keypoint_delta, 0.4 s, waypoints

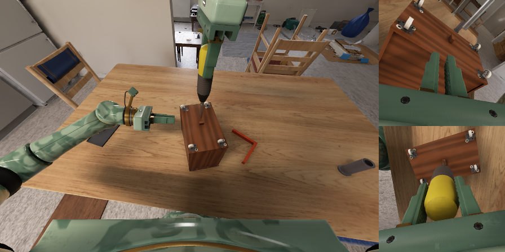R 38 155 282, -9 100 -1, -13 0 99, 37. L -66 362 294, 98 20 7, 15 -41 -90, 10. Base. Head 0 54. Camera 563, 0 81 59, 100 0 0

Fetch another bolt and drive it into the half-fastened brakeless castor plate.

R500499500495500537505500463 L458500512492533505482551489 B500500500 E500499
